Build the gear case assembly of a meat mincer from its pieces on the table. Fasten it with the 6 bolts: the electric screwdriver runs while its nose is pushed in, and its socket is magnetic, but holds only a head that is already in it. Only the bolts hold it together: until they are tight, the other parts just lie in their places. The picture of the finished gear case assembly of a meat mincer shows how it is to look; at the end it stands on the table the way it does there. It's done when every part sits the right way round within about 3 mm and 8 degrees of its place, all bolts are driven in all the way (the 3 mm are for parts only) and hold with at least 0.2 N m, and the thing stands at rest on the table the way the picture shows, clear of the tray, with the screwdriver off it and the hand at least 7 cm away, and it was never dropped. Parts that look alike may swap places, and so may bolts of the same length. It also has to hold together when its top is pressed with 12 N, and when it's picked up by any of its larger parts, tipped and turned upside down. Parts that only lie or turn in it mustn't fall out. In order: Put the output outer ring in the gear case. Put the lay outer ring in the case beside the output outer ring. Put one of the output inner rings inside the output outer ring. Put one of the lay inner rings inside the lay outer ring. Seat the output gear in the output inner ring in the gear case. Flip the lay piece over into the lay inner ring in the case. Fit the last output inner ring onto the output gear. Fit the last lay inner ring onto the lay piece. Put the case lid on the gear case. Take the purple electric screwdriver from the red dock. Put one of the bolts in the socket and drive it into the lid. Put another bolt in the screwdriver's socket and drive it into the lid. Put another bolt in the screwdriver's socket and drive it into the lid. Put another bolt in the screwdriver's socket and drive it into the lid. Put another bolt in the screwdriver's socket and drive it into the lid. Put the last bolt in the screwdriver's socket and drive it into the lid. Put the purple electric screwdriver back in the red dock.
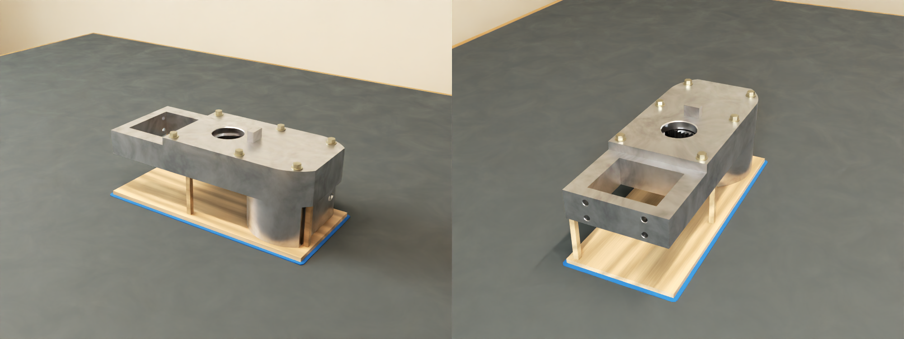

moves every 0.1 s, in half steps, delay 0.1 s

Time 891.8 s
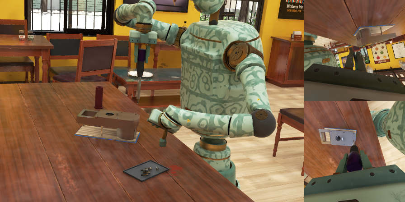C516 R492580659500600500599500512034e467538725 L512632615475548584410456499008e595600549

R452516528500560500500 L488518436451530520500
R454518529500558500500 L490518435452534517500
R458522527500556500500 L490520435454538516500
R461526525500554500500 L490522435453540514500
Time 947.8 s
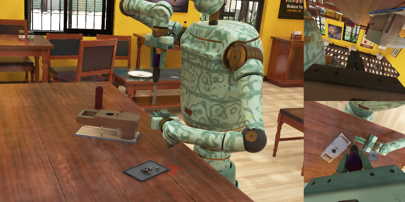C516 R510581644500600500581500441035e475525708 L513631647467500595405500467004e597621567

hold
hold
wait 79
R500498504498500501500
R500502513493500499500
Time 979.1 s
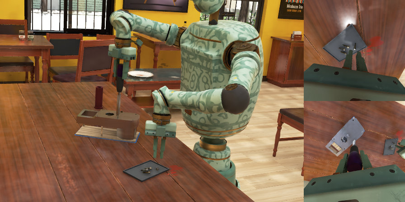C516 R473595648499600499581500441035e467542720 L517651581500599484600500497013e570580544

hold
hold
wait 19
R501492502
R501488502
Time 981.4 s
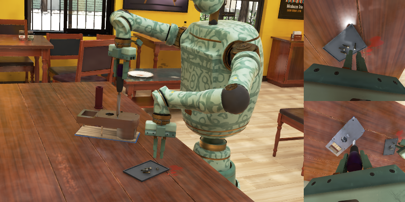C516 R473595648499600499581500441035e467542720 L517651581500599484600500497013e570580544

hold
hold
R502500499
hold
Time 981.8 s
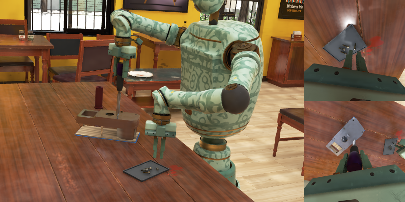C516 R473594648499600499581500441035e467541721 L517651581500599484600500497013e570580544

R500502500
hold
R501502502
hold
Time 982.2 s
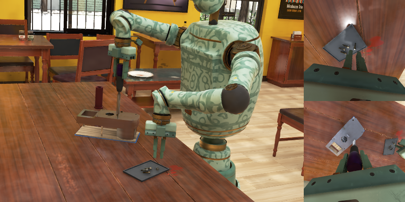C516 R473595648499600499581500441035e467542720 L517651581500599484600500497013e570580544

hold
hold
hold
hold
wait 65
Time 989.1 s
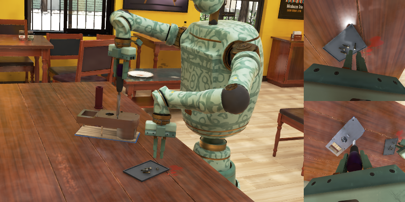C516 R473595648499600499581500441035e467542720 L517651581500599484600500497013e570580544

hold
hold
hold
hold
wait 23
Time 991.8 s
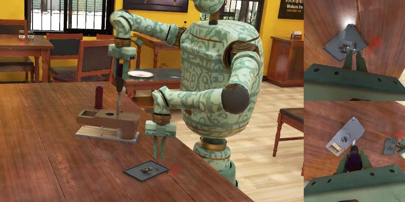C516 R473595648499600499581500441035e467542720 L517651581500599484600500497013e570580544

hold
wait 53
R503500501 L501506502
R503504501 L502516504
R500508500 L503528505
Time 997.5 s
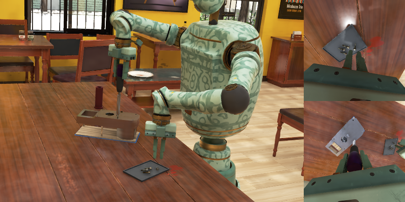C516 R473595648499600499581500441035e467542720 L517652581500599484600500497013e570580544

R500508500 L502536508
R500508500 L501534506
R503508501 L501526502
R503506501 L503520501
